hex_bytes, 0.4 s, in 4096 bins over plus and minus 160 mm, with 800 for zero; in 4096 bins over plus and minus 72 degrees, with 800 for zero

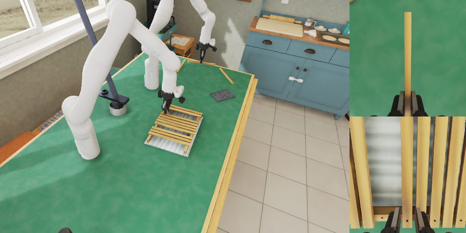R -2 806 938, -4 100 1, -34 0 -94, 19. L 245 777 1489, -2 100 -4, -17 -5 -98, 7. Camera 889, 4 67 74, 100 -5 0

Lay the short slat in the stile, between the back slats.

82F89669787280E80FC4280AC0A65A75C80CB01EA3
